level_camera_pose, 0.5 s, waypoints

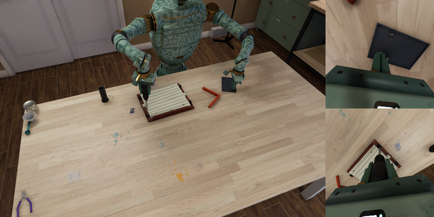R -108 823 864, 0 100 1, -98 0 20, 33. L 466 1008 1097, -1 100 0, 5 0 100, 2. Base. Camera 1030, -1 74 67, 100 1 0
R473706466500600501402500520033 L616752524499600500505500600002 B500500500

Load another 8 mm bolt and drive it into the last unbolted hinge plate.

R473706466500600500402500520000 L595742522449586495500507600000
